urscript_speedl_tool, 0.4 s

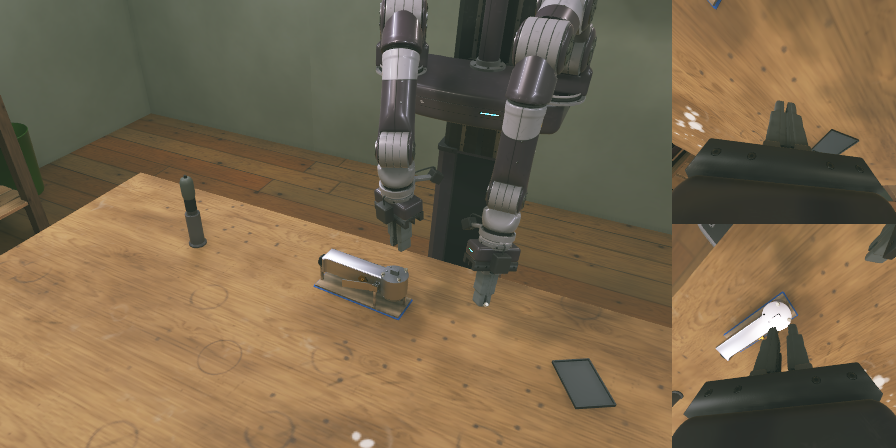R 128 669 915, 10 99 8, 58 0 -82, 14. L 291 754 829, -13 96 -24, 97 17 19, 4. Base. Camera 861, -1 56 83, 100 1 0

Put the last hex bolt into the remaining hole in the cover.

speedl(in_tool([-0.001, -0.001, 0.007, 0.00, 0.00, 0.00]), a=5) # right
rq_move(216) # right
speedl(in_tool([0.122, -0.145, -0.053, 0.50, -0.46, 1.25]), a=5) # left
rq_move(239) # left
set_base([0.000, 0.000, 0.000])
